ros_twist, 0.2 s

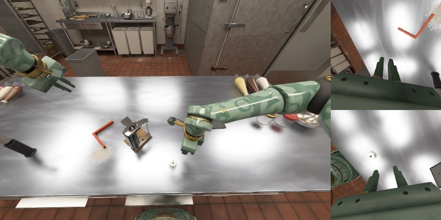R 376 -89 123, 5 5 -100, 95 -30 4, 40. L 555 410 309, 49 1 -87, -76 49 -42, 13. Base. Head 0 46. Camera 159 0 582, 69 0 -72, 0 -100 0

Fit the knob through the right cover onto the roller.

right_twist: {linear: {x: -0.087, y: 0.148, z: -0.088}, angular: {x: -0.16, y: 0.16, z: 0.29}}
right_gripper: {position: 0.040}
left_twist: {linear: {x: 0.005, y: 0.002, z: 0.000}, angular: {x: 0.01, y: -0.02, z: 0.01}}
left_gripper: {position: 0.013}
cmd_vel: {linear: {x: 0.000, y: 0.000}, angular: {z: 0.00}}
head: {pan: 0.00, tilt: 0.00}
